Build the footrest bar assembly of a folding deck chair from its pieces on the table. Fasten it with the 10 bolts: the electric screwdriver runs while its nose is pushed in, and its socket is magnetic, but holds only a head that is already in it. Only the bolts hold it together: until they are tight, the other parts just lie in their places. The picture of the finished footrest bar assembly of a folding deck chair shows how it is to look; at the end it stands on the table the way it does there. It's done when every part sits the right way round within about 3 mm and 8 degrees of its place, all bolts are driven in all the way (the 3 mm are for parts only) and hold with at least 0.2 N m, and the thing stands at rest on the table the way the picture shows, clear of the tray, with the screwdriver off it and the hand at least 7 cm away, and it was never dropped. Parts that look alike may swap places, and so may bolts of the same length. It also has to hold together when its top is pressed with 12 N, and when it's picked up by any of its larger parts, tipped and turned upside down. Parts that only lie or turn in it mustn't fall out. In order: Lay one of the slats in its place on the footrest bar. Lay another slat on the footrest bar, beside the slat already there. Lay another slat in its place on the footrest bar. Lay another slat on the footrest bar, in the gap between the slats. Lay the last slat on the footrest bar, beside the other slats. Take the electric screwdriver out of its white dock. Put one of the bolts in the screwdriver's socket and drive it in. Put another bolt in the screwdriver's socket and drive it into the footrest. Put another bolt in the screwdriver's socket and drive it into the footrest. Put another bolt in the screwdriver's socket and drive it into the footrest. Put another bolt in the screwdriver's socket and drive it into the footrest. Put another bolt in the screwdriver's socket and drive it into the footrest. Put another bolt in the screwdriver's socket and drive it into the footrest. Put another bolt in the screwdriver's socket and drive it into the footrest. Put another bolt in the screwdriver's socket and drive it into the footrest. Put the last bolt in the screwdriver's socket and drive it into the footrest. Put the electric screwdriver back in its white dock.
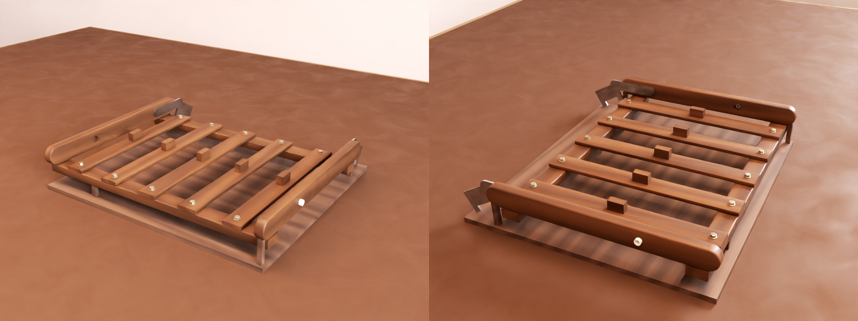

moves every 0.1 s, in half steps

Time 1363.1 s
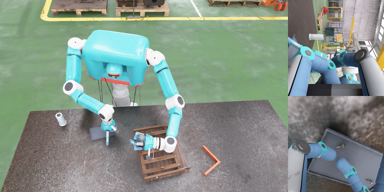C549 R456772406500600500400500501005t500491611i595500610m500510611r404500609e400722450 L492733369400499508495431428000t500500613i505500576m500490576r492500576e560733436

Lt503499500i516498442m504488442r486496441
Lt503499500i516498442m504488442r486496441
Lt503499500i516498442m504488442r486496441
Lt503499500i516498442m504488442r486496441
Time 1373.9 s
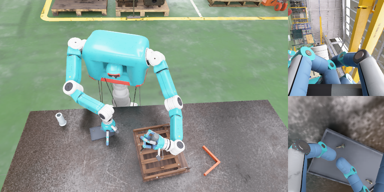C549 R456772405500600501400500501005t500491611i595500610m500510611r404500609e400722450 L506722369407464507520435426000t500500613i505500576m500490575r492500576e558736437

Lt503500499i515498440m504488442r487496442
Lt503500500i515498440m504488442r487496442
Lt503500500i515498440m504488442r486496442
Lt503499500i515498440m504488442r487496442
Lt503499499i515498440m504488442r487496442
Lt503499499i515498440m504488442r486496442
Lt503499500i515498440m504488442r487496442
Lt503499500i515498440m504488442r487496442
Lt503499500i515498440m504488442r486496442
Lt503499499i515498440m504488442r487496442
Lt503499499i515498440m504488442r487496442
Lt503500500i515498440m504488442r486496442
Lt503500500i515498440m504488442r487496442
Lt503500500i515498440m504488442r487496442
Lt503500500i515498440m504488442r486496442
Lt503500500i515498440m504488442r487496442
Lt503499500i515498440m504488442r487496442
Lt503499500i515498440m504488442r486496442
Lt503499499i515498440m504488442r487496442
Lt503499499i515498440m504488442r487496442
Lt503499499i515498440m504488442r486496442
Lt503500500i515498440m504488442r487496442
Lt503500500i515498440m504488442r487496442
Lt503500500i515498440m504488442r486496442
Lt503499500i515498440m504488442r487496442
Lt503499500i515498440m504488442r487496442
Lt503499500i515498440m504488442r486496442
Lt503499500i515498440m504488442r487496442
Lt503500499i515498440m504488442r487496442
Lt503500499i515498440m504488442r486496442
Lt503500500i515498440m504488442r487496442
Lt503499500i515498440m504488442r487496442
Lt503499500i515498440m504488442r486496442
Lt503499499i515498440m504488442r487496442
Lt503499499i515498440m504488442r487496442
Lt503499500i515498440m504488442r486496442
Lt503500500i515498440m504488442r487496442
Lt503500500i515498440m504488442r487496442
Lt503500500i515498440m504488442r486496442
Lt503499500i515498440m504488442r487496442
Lt503499500i515498440m504488442r487496442
Lt503499499i515498440m504488442r486496442
Lt503499499i515498440m504488442r487496442
Lt503500499i515498440m504488442r487496442
Lt503500500i515498440m504488442r486496442
Lt503500500i515498440m504488442r487496442
Lt503499500i515498440m504488442r487496442
Lt503499500i515498440m504488442r486496442
Lt503499500i515498440m504488442r487496442
Lt503499500i515498440m504488442r487496442
Lt503499499i515498440m504488442r486496442
Lt503499499i515498440m504488442r487496442
Lt503500499i515498440m504488442r487496442
Lt503500500i515498440m504488442r486496442
Lt503500500i515498440m504488442r487496442
Lt503499500i515498440m504488442r487496442
Lt503499500i515498440m504488442r486496442
Lt503499500i515498440m504488442r487496442
Lt503499500i515498440m504488442r487496442
Lt503500500i515498440m504488442r486496442
Lt503500499i515498440m504488442r487496442
Lt503500499i515498440m504488442r487496442
Lt503499500i515498440m504488442r486496442
Lt503499500i515498440m504488442r487496442
Lt503499500i515498440m504488442r487496442
Lt503499499i515498440m504488442r486496442
Lt503499499i515498440m504488442r487496442
Lt503499500i515498440m504488442r487496442
Lt503500500i515498440m504488442r486496442
Lt503500500i515498440m504488442r487496442
R499504498500498500500 Lt503500500i515498440m504488442r487496442
R498512497500496500500 Lt503500500i515498440m504488442r486496442
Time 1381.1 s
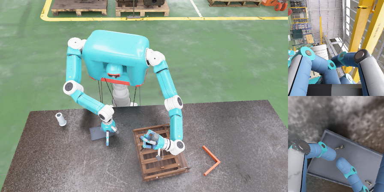C549 R456773405500600501400500500005t500491611i595500610m500510611r404500609e400722450 L506722369407464507520435426000t500500613i505500576m500490575r492500576e558736437

R499518498500496500500 Lt503499500i515498440m504488442r487496442
R500520500498496501500 Lt503499500i515498440m504488442r487496442
R500516500 Lt503499499i515498440m504488442r486496442
R500510503500498500500 Lt503499499i515498440m504488442r487496442
